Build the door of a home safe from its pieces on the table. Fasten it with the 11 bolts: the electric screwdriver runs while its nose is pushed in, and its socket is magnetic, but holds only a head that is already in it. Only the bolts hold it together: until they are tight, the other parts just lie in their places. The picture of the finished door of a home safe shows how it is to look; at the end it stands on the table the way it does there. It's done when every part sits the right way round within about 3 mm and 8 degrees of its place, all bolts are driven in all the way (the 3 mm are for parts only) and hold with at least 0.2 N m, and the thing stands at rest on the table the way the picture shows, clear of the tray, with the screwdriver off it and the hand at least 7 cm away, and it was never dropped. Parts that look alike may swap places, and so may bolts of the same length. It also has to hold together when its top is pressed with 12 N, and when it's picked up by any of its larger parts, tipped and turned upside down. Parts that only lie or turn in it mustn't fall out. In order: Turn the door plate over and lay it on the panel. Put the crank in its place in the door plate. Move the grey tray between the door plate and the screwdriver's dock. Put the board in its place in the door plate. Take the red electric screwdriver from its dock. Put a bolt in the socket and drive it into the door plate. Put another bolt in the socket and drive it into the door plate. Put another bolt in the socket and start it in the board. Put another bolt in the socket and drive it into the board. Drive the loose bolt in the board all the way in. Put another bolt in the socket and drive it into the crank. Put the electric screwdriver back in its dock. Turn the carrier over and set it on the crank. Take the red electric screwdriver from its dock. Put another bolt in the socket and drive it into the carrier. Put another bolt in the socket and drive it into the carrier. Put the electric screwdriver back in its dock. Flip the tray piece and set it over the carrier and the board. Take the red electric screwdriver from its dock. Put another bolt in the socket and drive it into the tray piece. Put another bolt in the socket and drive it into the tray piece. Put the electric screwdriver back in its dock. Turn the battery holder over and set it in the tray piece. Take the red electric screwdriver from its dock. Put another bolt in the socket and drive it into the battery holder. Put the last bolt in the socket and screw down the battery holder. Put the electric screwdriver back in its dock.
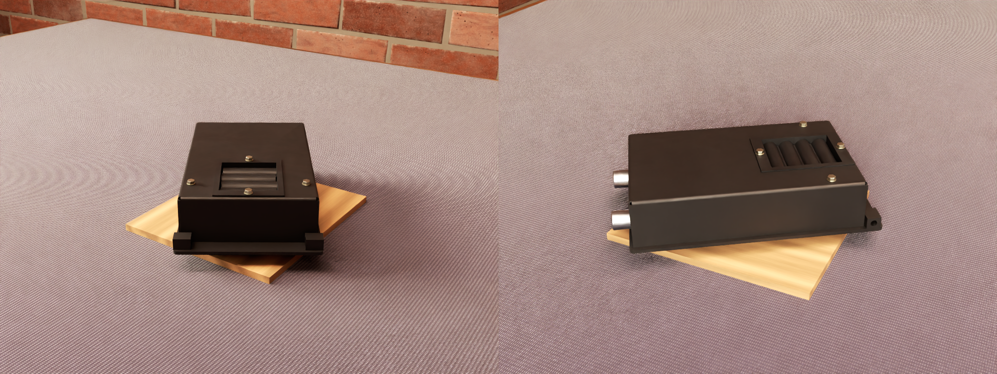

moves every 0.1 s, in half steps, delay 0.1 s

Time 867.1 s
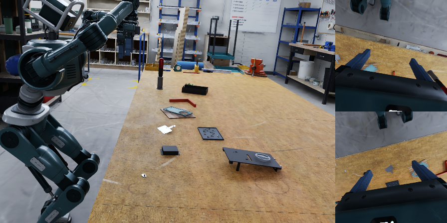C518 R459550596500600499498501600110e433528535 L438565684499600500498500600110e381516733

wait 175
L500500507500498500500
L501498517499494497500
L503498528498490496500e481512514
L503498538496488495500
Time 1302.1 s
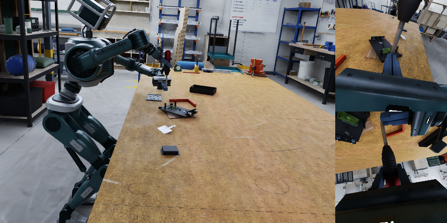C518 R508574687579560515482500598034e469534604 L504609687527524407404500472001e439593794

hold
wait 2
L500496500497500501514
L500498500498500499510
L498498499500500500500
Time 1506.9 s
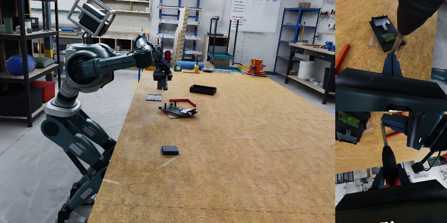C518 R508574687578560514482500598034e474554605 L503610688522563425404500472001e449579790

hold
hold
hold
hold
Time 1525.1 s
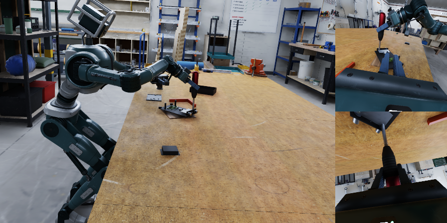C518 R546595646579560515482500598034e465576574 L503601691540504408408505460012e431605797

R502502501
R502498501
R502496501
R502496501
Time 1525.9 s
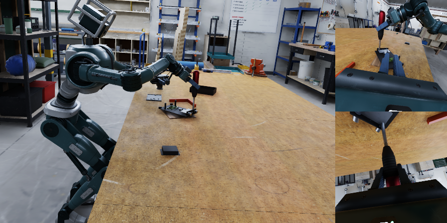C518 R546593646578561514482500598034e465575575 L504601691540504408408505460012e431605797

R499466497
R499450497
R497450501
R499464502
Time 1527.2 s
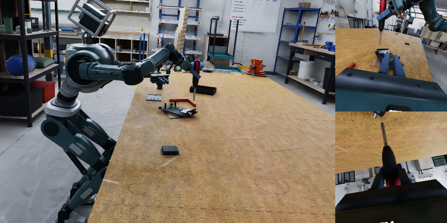C518 R546579646578561514482500598034e466568576 L504599691540504408408505460012e431603797

R499452502e500450500 L500454500e497450498
R498450499e501450498 L499454502e493450496
R498468499 L500470500e493464496
R500486500 L500486500
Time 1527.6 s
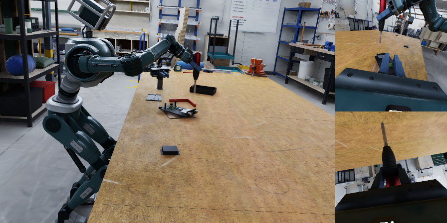C518 R546569646578561514482500598034e466557576 L504589691540504408408505460012e431592797

hold
R500500500 L500500500
hold
hold
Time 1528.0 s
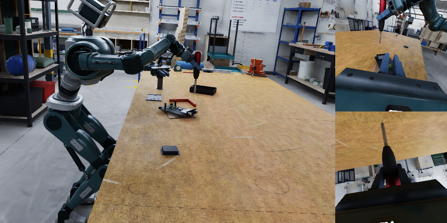C518 R546569646578561514482500598034e466556576 L504588691540504408408505460012e431592797

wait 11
R494498501 L499500502503500499500
R484498502 L498502506509500494500
R468498505498498499500 L496506517519502489500
R450500510 L494510530535506483500
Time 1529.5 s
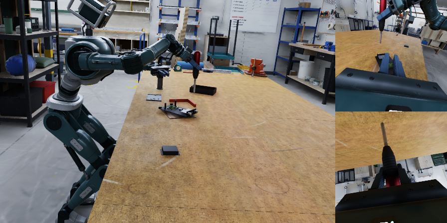C518 R545569647578561514482500598034e465556576 L503589692540506409408508460012e431590797

R435502512 L493514539548510474500
R425504515 L493516546555514472500
R423504514 L493516550558516471500
R428502515 L493516553560520471500
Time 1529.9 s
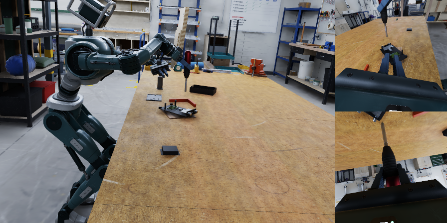C518 R532570649578561515481501598034e463556573 L502591699537529412410535474012e430580801

R441502513 L492516552559526472500
R460500509 L493516553557530476500
R479498506 L492516555558534478500
R491498503 L491516557559538479500
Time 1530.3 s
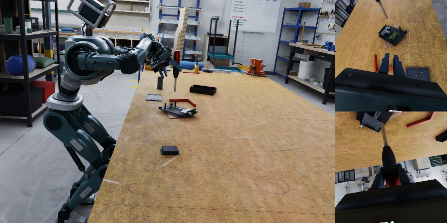C518 R519570652578561515481501598034e462555572 L500595713530562428420558517012e430573803

R497498501500498500500 L490516558560542482500
L488514557555544486500
L490512555552546491500e523478491
L490510555549548494500
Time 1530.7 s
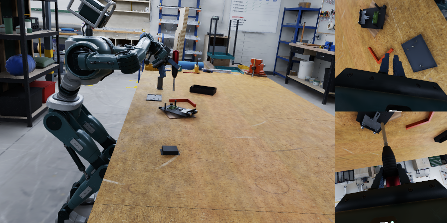C518 R518570652578561515480501598034e462556572 L498598726520585452441550563012e434569801

L490508555547550498500
L490510555547552502500
L491510554544550505500
L491508549539548507500
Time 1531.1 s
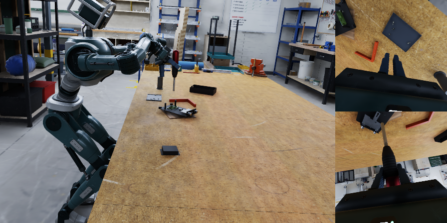C518 R518570652578561515480501598034e462556572 L496600738507598479472522593012e440566798

L491506539532540507500
L495504526520524506500
L498502513511512505500
L499500504506506502500
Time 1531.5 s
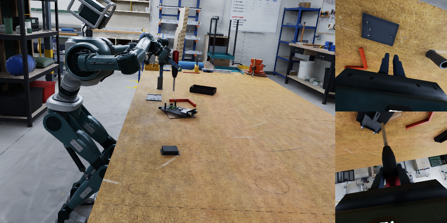C518 R518570652578561515480501598034e462556572 L495601745500600498495502600012e442565797

hold
hold
hold
hold
B500501502
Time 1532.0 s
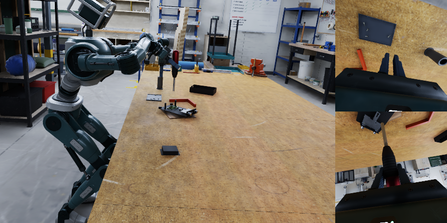C518 R518570652578561515480501598034e462556572 L495601746499600500497500600012e442565796

B500505513
B501513530
B501519544
L499502504 B501521548
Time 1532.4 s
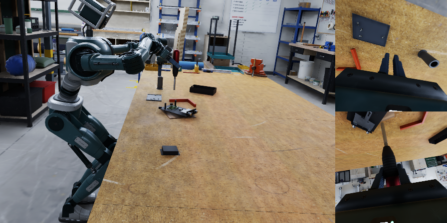C518 R520570667576561522472501596034e470556583 L489601759499600500489499599012e433565805

B501517540
B501510522
B501505512
L499498497500500500500 B502508520
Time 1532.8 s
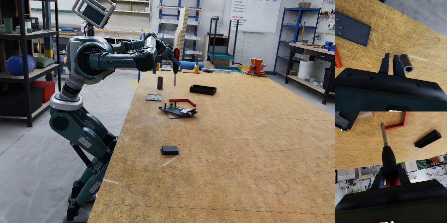C518 R520570684574561528465501594034e478556596 L482601773499600500481500598012e422565814

B503515537
B504520547
B504520546
B503514532
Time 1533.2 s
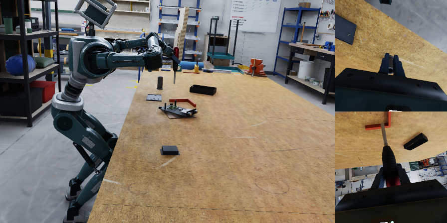C518 R519570705571561536454501589034e486556610 L472601789499600500470500595012e410565822

B501506515
B502505514
B505511528
B507518544
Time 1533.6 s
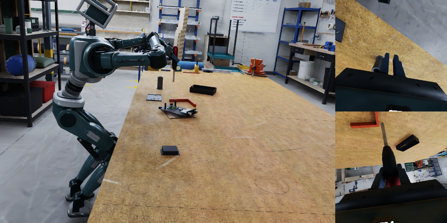C518 R518570717568561541449500586034e491556621 L465601798499600500464500593012e400565828

B507520548
B506516540
B504509523
B503505513
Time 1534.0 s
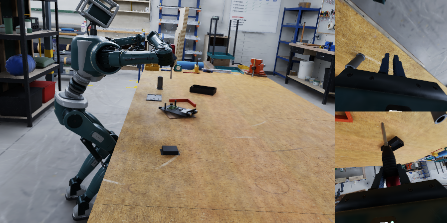C518 R514570744563561549438501578034e500556646 L450601816500600500452500588012e381565837

L501500498 B505508520
B508514536
B510518547
B509518545
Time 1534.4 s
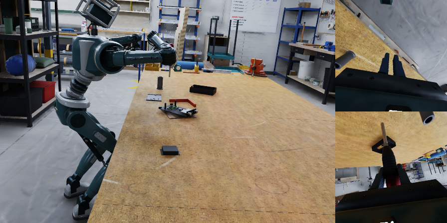C518 R511570758558561554432501573034e504556656 L442602826499600500446500584012e374565841

B507513531
B503506514
B504504515
B508509530
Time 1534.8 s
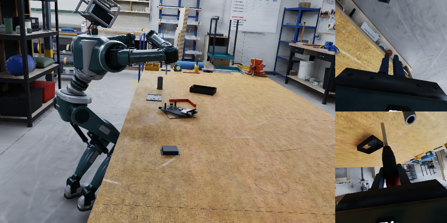C518 R506570773554561558426501568034e508556675 L432602835500600500439500579012e360565845

B512515544
B513517547
B511514538
B506507521
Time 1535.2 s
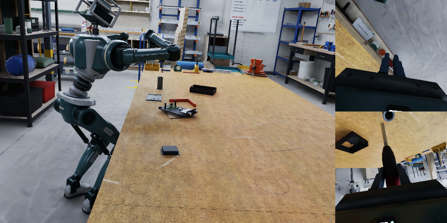C518 R497570796546561564418501558034e511556696 L416602848500600499429500571012e346565848

hold
hold
hold
hold
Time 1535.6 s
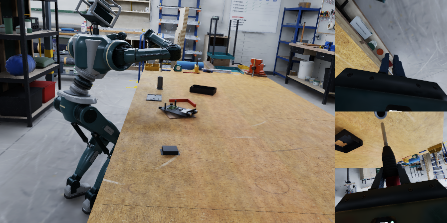C518 R496570799545561566417501556034e512556703 L414601849500600500428500569012e341565849

hold
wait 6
R498506499
R498518499
R498538499
